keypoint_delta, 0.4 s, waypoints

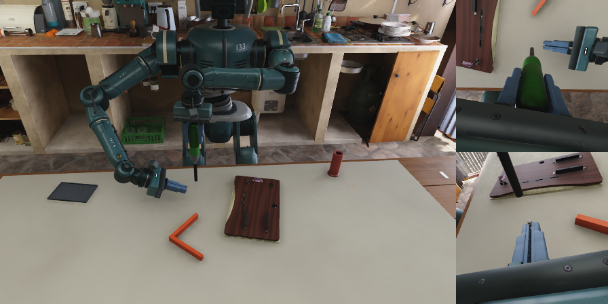R -144 720 843, 91 41 9, 8 3 -100, 2. L -98 517 853, 0 100 0, -99 0 11, 32. Base. Camera 1543, 1 55 83, 100 -2 0

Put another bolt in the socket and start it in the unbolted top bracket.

R533500503501499497501498506 L500499500532500497468500504 B500500500
